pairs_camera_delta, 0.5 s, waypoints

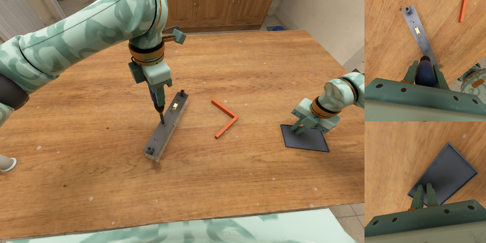R 428 31 574, 0 54 84, 68 62 -40, 10. L -69 -70 423, 1 54 84, 49 73 -48, 37. Base. Camera 515, 0 -54 -84

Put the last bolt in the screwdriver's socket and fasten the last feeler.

R: grip=-10 | L: position x=+0 y=+1 z=+2 grip=-10 | base forward=+0 left=+0 turn_left=+0.0
